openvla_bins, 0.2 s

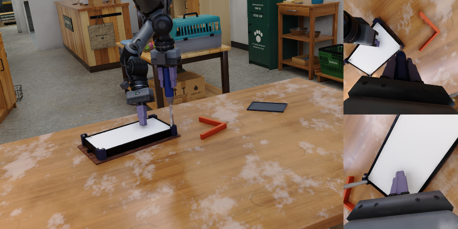R -107 29 1490, 12 98 -15, -92 17 35, 0. L -12 -109 1403, 9 94 34, 93 4 -37, 30. Base. Camera 583, -10 -93 -35

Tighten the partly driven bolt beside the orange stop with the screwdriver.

128 128 128 128 128 128 6 128 128 128 128 128 128 0 128 128 128
